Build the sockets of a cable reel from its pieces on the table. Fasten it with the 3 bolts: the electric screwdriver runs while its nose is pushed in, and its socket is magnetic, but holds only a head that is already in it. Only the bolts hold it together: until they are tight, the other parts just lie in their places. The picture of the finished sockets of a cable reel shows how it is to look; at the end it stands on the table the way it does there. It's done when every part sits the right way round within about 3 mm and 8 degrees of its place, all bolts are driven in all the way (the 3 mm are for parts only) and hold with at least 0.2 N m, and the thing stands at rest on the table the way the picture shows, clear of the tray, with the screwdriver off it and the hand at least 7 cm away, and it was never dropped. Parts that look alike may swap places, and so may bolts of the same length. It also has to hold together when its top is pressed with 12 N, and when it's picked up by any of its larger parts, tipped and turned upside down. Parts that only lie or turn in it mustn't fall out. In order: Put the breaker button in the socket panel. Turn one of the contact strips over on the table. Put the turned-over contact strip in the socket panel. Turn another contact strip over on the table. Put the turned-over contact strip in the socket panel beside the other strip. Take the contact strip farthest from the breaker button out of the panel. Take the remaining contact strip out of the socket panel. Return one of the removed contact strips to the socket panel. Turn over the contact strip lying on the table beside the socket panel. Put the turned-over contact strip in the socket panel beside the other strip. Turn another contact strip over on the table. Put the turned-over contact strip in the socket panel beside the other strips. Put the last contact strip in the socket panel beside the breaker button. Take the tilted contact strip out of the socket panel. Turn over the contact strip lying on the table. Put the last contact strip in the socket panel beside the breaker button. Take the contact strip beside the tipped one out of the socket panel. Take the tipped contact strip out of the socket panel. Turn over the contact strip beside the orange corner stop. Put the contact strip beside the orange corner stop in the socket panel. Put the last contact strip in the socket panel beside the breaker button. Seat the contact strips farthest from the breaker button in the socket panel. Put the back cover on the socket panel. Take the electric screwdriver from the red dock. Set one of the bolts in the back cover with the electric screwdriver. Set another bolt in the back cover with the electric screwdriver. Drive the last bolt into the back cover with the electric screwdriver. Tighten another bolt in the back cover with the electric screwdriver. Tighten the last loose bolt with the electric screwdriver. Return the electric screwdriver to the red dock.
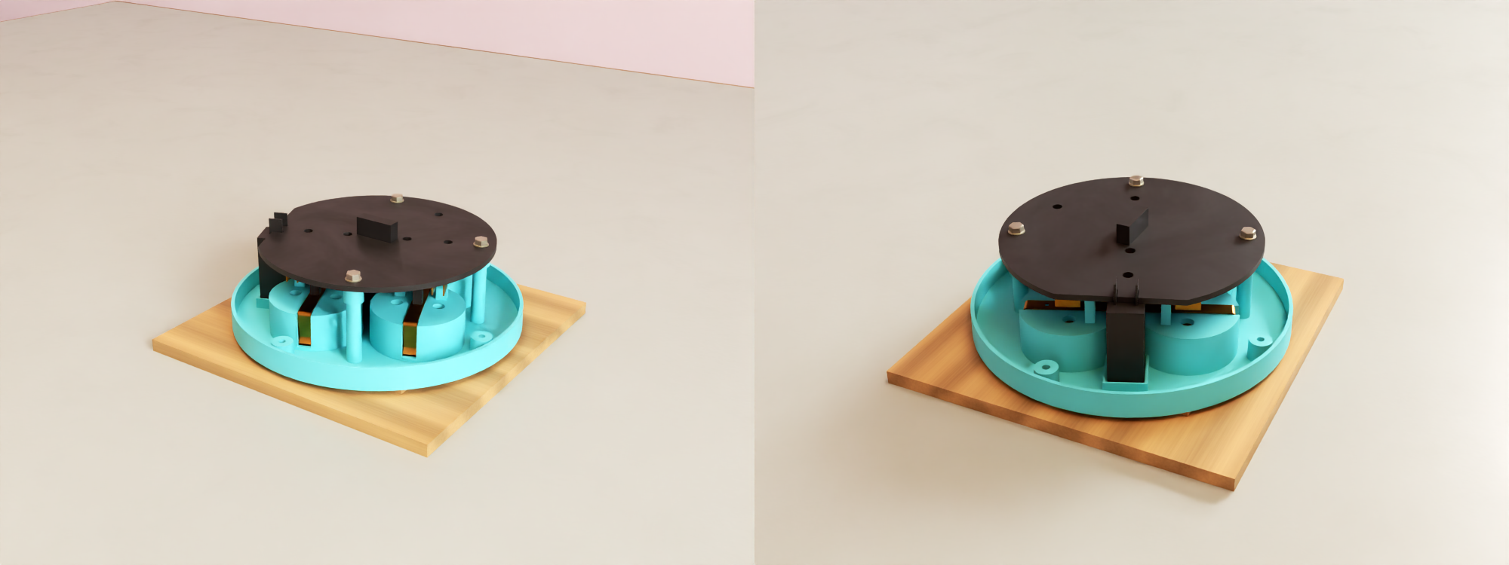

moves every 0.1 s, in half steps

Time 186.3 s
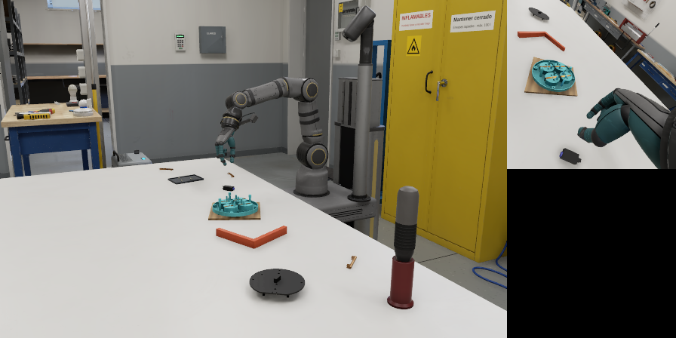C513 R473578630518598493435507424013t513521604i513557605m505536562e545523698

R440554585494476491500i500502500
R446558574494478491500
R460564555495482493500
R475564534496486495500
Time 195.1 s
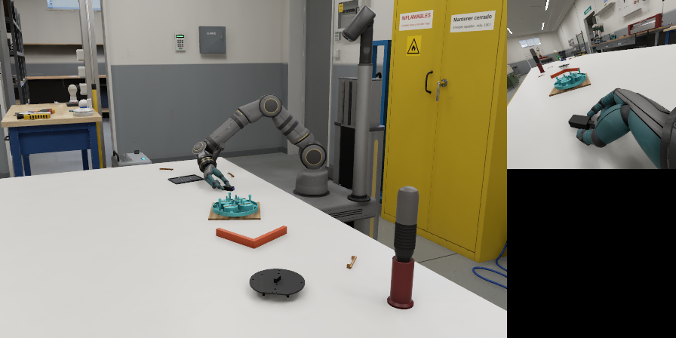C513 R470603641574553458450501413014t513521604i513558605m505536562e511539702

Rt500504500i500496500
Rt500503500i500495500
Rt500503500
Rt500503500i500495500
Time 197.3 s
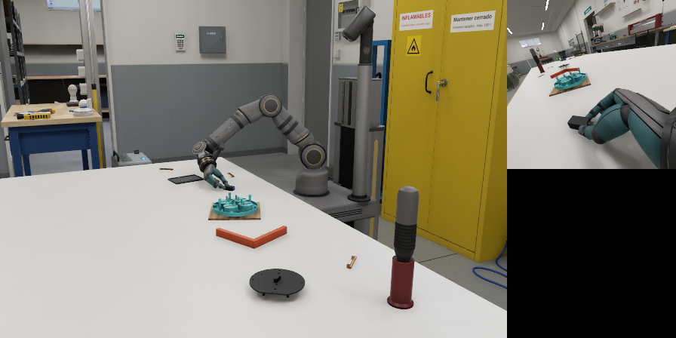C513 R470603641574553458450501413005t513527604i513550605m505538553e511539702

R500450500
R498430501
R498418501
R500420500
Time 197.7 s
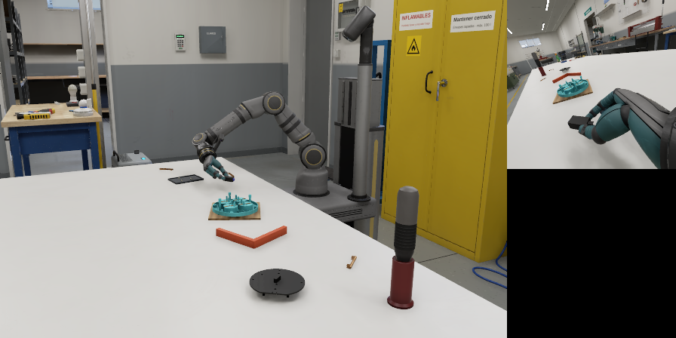C513 R470593641574553458450501413005t513527604i513550605m505538552e515536702

R500434500
R500452500
R500470500
hold
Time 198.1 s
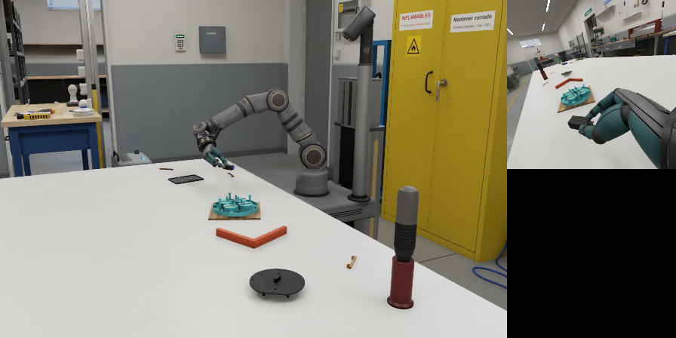C513 R470583640574553458450501413005t513527604i513550605m505538552e518533703

hold
hold
hold
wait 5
B500501500
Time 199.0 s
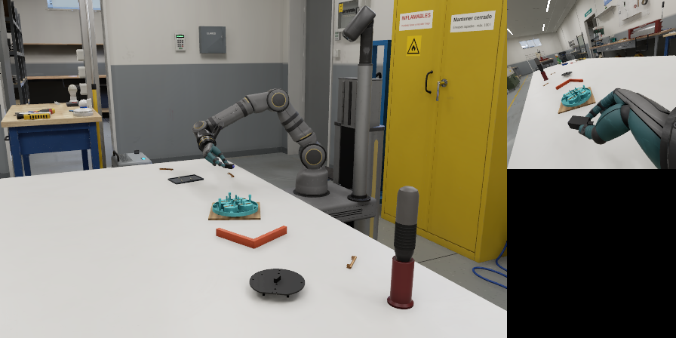C513 R470583640574553458450501413005t513527604i513550605m505538552e518533702

B500505500
B501512500
B502520500
B503527500
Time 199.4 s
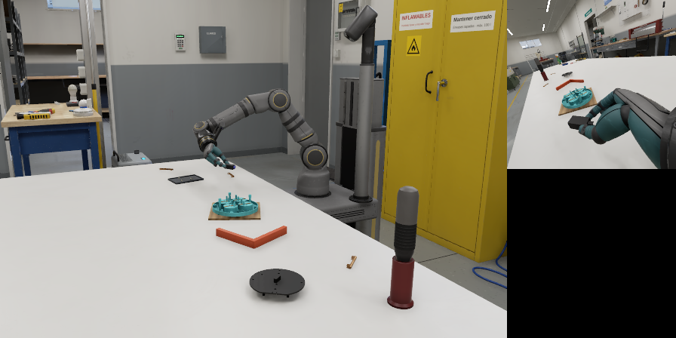C513 R471583636574553458450501413005t513527604i513550605m505538552e520533698

B503534500
B503541501
B504547501
B504553501
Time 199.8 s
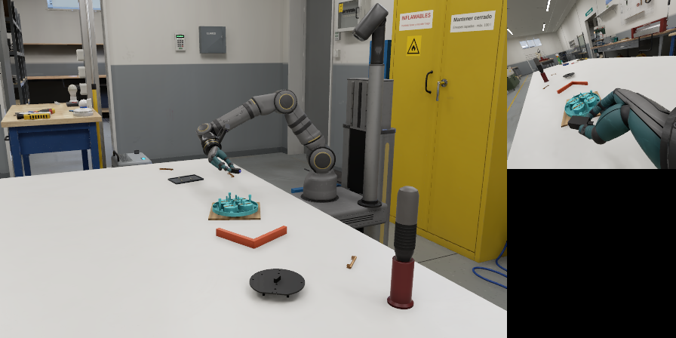C513 R477583621574553458451501413005t513527604i513550605m505538552e525533683

B505558500
B505562500
B506566500
B506570501
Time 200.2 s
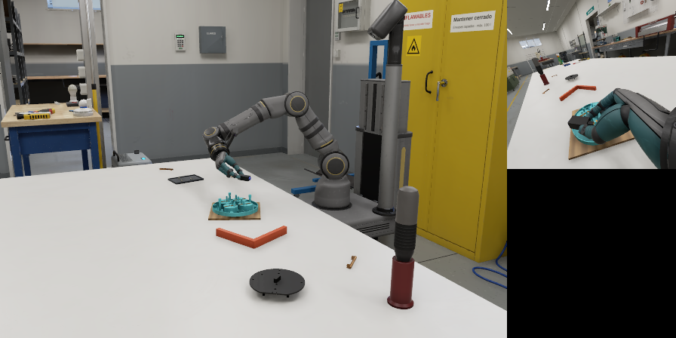C513 R485583596574553458451501413005t513527604i513550605m505538552e534533658

B506572501
B506574501
B507575501
B507575501
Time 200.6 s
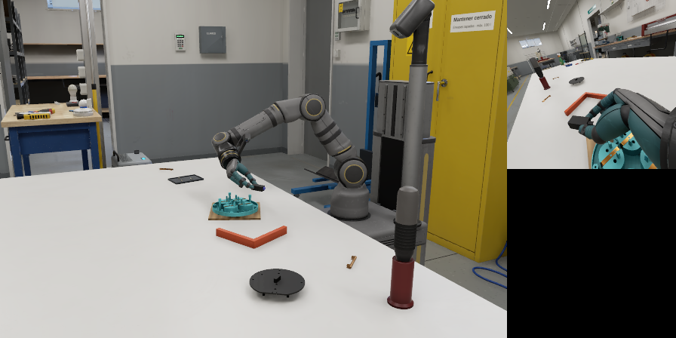C513 R496583567574553459451501413005t513527604i513550605m505538552e544533629

B506574500
B506573500
B506571501
B506569501
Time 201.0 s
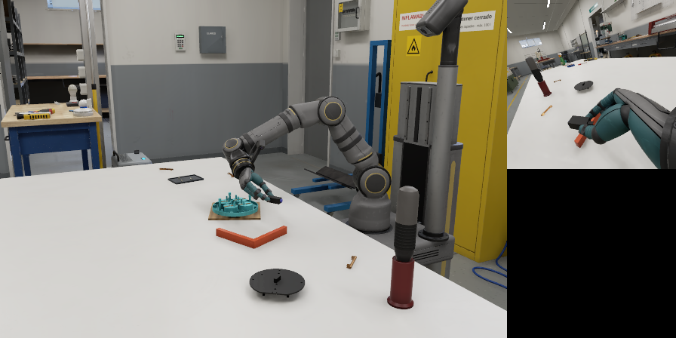C513 R506583538574553459451501413005t513527604i513550605m505538552e554533600

B506565500
B505561500
B505556501
B504551501
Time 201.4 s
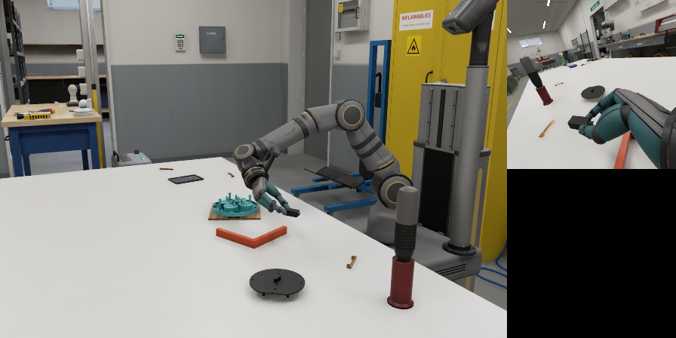C513 R515583513574553459451501413005t513527604i513550605m505538552e562533576

B504544500
B503538500
B503531500
B502525500
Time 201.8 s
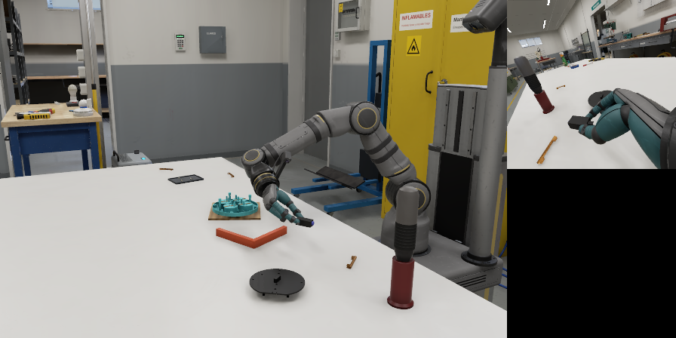C513 R520583497574553459451501413005t513527604i513550605m505538552e568533560

B501517500
B501510501
hold
hold
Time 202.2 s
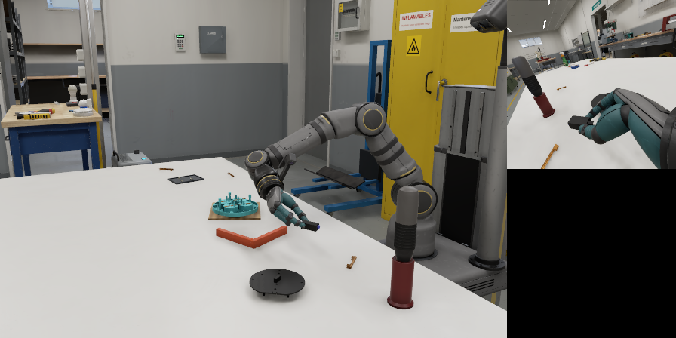C513 R522583492574553459451501413005t513527604i513550605m505538552e570533555

hold
hold
hold
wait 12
R497500503502502499500
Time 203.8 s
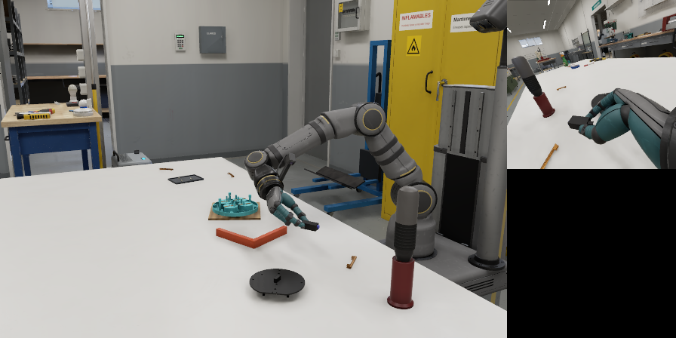C513 R522583493575553459451501413005t513527604i513550605m505538552e570533555

R493498514508508499500
R486496529519516499500
R478496548530528499500
R473494561540536499500
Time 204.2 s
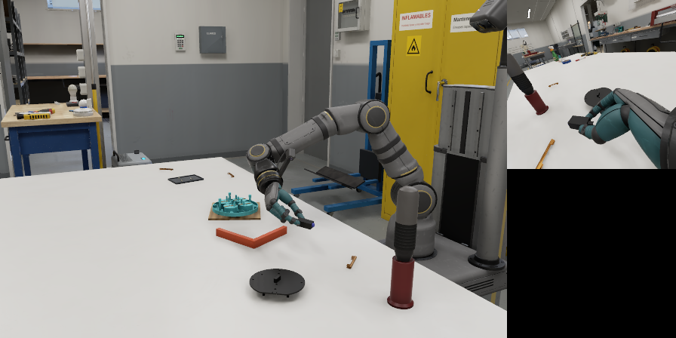C513 R519583498571557458442511419005t513527604i513550605m505538552e572531556

R470496570547542498500
R469496573551544499500
R468498571553546498500
R468500571553546498500
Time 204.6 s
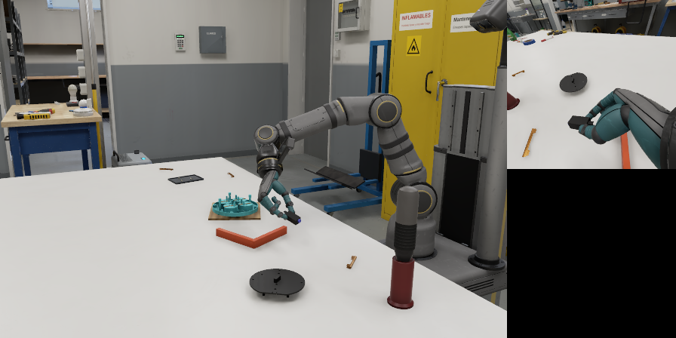C513 R514583510560568459425532443005t513527604i513550605m505538552e580527556

R467500572553548498500
R465498574551548499500
R465494574551546499500
R467494574553546498500
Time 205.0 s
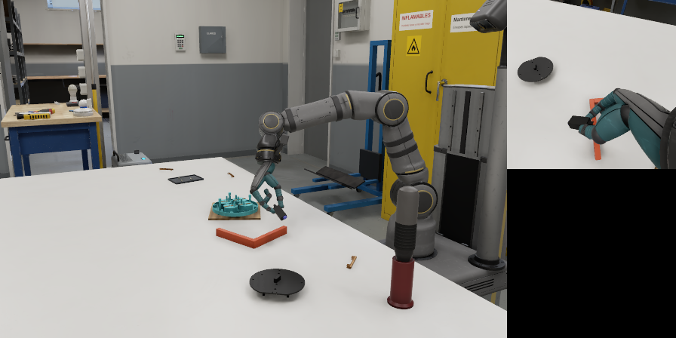C513 R508583523551579466414545477005t513527604i513550605m505538552e584526555

R468494571553546498500
R470496568553546498500
R466498570553546498500
R463500569553546498500
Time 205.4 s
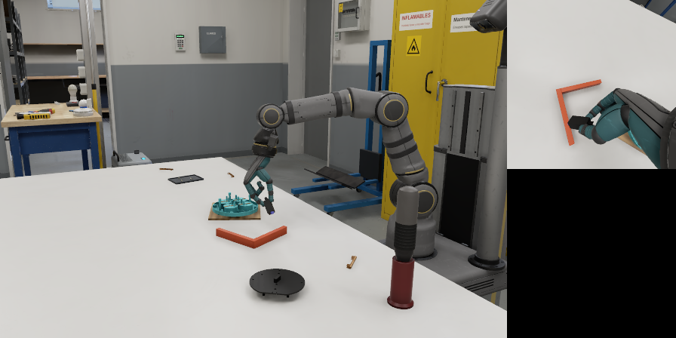C513 R502582535544587478413548515005t513527604i513550605m505538552e583526554

R460500570553546498500
R460502570555546497500
R461502570555546497500
R461504570555546497500
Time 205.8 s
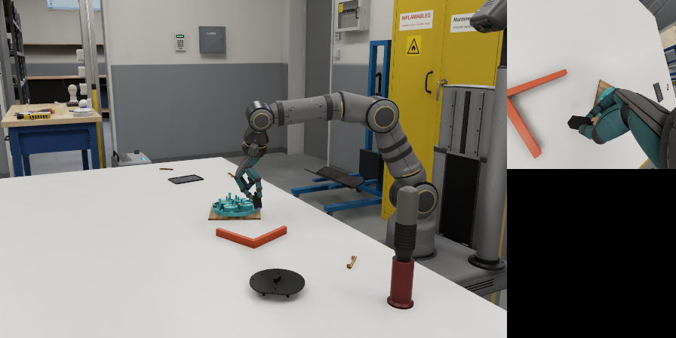C513 R495583548541591494423539551005t513527604i513550605m505538552e577529551

R463504569553546498500
R465504568552546496500
R468504569552546496500t502524490
R468504569552546496500
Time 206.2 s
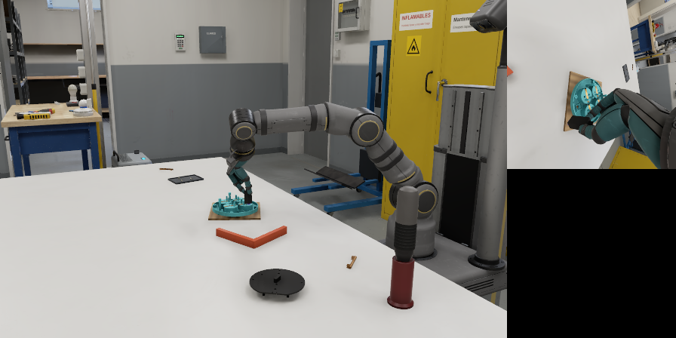C513 R490583560543590510441520578005t513527604i513550605m505538552e566537546

R467504563549542498500
R471502555542536498500
R477502539530526499500
R485502528519516499500
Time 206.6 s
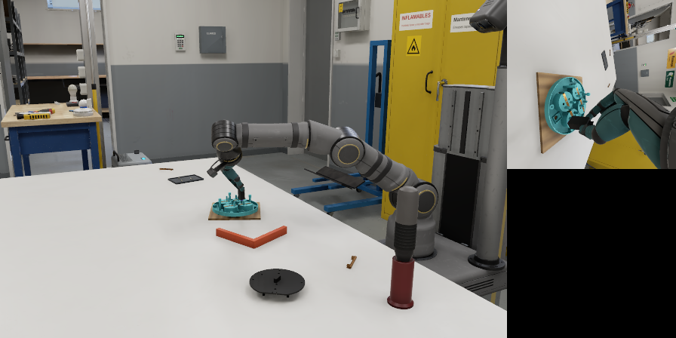C513 R485583569547586520458501591004t513527604i513550605m505538552e554550544

R493502514510508498500
Rt503524490
hold
hold
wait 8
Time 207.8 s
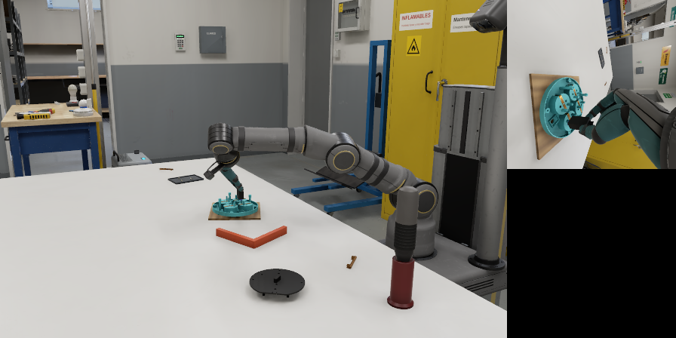C513 R485583570548585522460499592004t513527604i513550605m505538552e552553544

Rt504524490
hold
hold
hold
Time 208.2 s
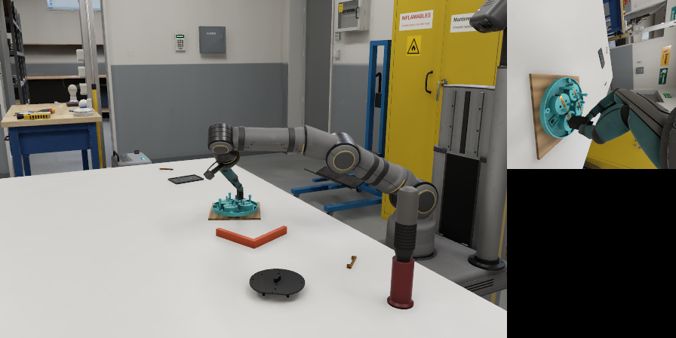C513 R485583570548585522460499592005t514527604i513550605m505538552e552553544

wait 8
Rt502524490
hold
hold
hold
